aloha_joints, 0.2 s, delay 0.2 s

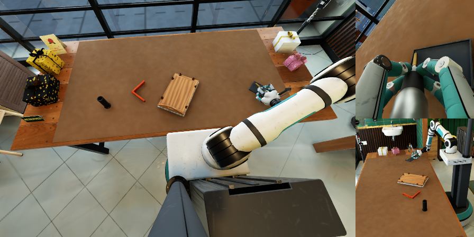R joints 67 56 105 107 56 27, 472 -468 63, 89 -8 -45, -43 16 -89, 20, tips 0 -22 144, 17 -6 141, 10 12 140, -11 14 142, -19 -7 143. Torso joints 675. Base. Camera -2 178 837, 38 -4 -92, -10 -100 0
[1.175, 0.982, 1.826, 1.876, 0.975, 0.472, 0.13, 0.000, -0.022, 0.144, 0.017, -0.006, 0.141, 0.010, 0.012, 0.140, -0.011, 0.014, 0.142, -0.019, -0.007, 0.143, 0.675, 0.000, 0.000, 0.000]

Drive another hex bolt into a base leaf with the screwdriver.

[1.175, 0.967, 1.835, 1.875, 0.972, 0.473, 0.03, -0.001, -0.003, 0.133, -0.006, 0.000, 0.124, -0.002, -0.003, 0.127, 0.002, -0.006, 0.126, 0.007, -0.001, 0.125, 0.675, 0.000, 0.000, 0.000]
